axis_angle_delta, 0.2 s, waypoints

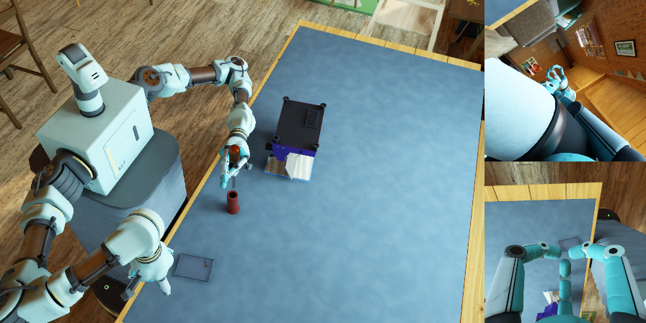R 393 -308 1075, 0 0 -100, -85 52 0, 14, tips 0 -15 132, 13 7 133, -13 7 132. L 416 47 1047, 25 -97 0, 97 25 -1, 19, tips 0 -18 142, 14 -13 156, -13 -8 155. Base. Camera 725 -583 2034, -24 57 -79, 92 40 1

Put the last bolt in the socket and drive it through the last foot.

right position: 0.0 0.0 0.0; gripper: 1.3; thumb: 0.0 0.1 0.0; index: 0.0 0.0 0.0; middle: 0.0 0.0 0.0
left position: 2.1 1.5 5.3; rotation: -0.49 -0.85 -0.17 0.6; gripper: 3.6; thumb: 0.0 -2.9 -2.7; index: -0.2 1.4 -0.2; middle: -0.3 1.6 -0.2
base: 0.0 -0.1 0.0
